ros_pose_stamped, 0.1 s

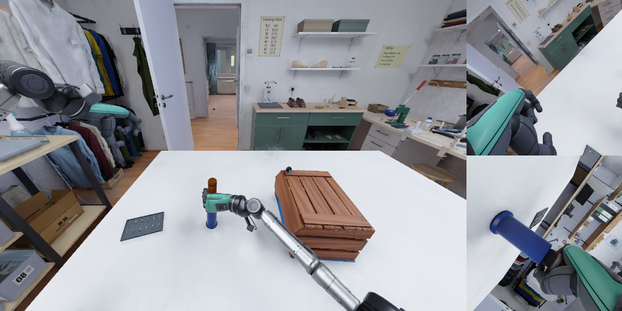R 618 100 885, 90 42 -14, -44 89 -12, 0, tips 35 62 104, 21 37 71, 6 36 71, -9 33 68, -23 33 66. L 568 308 1138, 17 -5 -98, -95 25 -18, 25, tips 16 -19 107, 16 -75 108, 7 -44 74, -10 -40 66, -21 -39 60. Base. Head 0 23. Camera 146 2 1330, 87 0 -49, 0 -100 0
right_pose: {position: {x: 0.6182, y: 0.1004, z: 0.8854}, orientation: {x: -0.208, y: 0.725, z: 0.104, w: 0.648}}
right_gripper: {position: 0.0000}
right_thumb: {thumb_x: 0.0345, thumb_y: 0.0617, thumb_z: 0.1043}
right_index: {index_x: 0.0210, index_y: 0.0372, index_z: 0.0715}
right_middle: {middle_x: 0.0057, middle_y: 0.0356, middle_z: 0.0711}
right_ring: {ring_x: -0.0094, ring_y: 0.0331, ring_z: 0.0679}
right_little: {little_x: -0.0231, little_y: 0.0328, little_z: 0.0663}
left_pose: {position: {x: 0.5685, y: 0.3081, z: 1.1376}, orientation: {x: -0.609, y: 0.788, z: -0.071, w: 0.054}}
left_gripper: {position: 0.0248}
left_thumb: {thumb_x: 0.0163, thumb_y: -0.0195, thumb_z: 0.1065}
left_index: {index_x: 0.0162, index_y: -0.0746, index_z: 0.1080}
left_middle: {middle_x: 0.0066, middle_y: -0.0439, middle_z: 0.0736}
left_ring: {ring_x: -0.0097, ring_y: -0.0403, ring_z: 0.0658}
left_little: {little_x: -0.0213, little_y: -0.0394, little_z: 0.0597}
base: {forward: 0.0000, left: 0.0000, turn_left: 0.000}
head: {pan: 0.000, tilt: 0.400}

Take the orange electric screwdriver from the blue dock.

right_pose: {position: {x: 0.6174, y: 0.0987, z: 0.8849}, orientation: {x: -0.213, y: 0.726, z: 0.105, w: 0.646}}
right_thumb: {thumb_x: 0.0341, thumb_y: 0.0649, thumb_z: 0.1022}
right_index: {index_x: 0.0210, index_y: 0.0461, index_z: 0.0581}
right_middle: {middle_x: 0.0056, middle_y: 0.0436, middle_z: 0.0578}
right_ring: {ring_x: -0.0104, ring_y: 0.0421, ring_z: 0.0539}
right_little: {little_x: -0.0211, little_y: 0.0408, little_z: 0.0503}
left_pose: {position: {x: 0.5684, y: 0.3069, z: 1.1380}, orientation: {x: -0.609, y: 0.788, z: -0.071, w: 0.054}}
left_gripper: {position: 0.0247}
left_thumb: {thumb_x: 0.0162, thumb_y: -0.0193, thumb_z: 0.1066}
left_index: {index_x: 0.0160, index_y: -0.0747, index_z: 0.1080}
left_middle: {middle_x: 0.0066, middle_y: -0.0440, middle_z: 0.0731}
left_ring: {ring_x: -0.0097, ring_y: -0.0404, ring_z: 0.0658}
left_little: {little_x: -0.0212, little_y: -0.0393, little_z: 0.0597}
